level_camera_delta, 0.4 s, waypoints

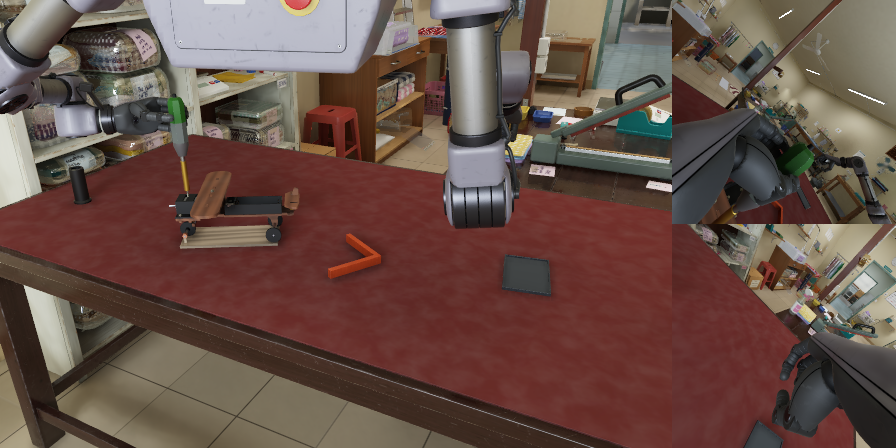R 317 389 1143, 0 100 0, 21 0 98, 5, tips 16 32 108, 22 60 110, 5 44 74, -11 40 66, -27 38 60. L -349 311 1214, 89 5 -45, -46 7 -89, 27, tips 15 -25 124, 22 -67 125, 5 -67 125, -13 -66 122, -31 -62 110. Base. Camera 1391, 0 43 90, 100 1 0

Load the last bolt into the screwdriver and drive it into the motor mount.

R500500500500500500501t500500500i500500500m500500500r500500500l500500500 L496543500500500500485t505467488i499519493m500509497r498503500l499500500 B500500500
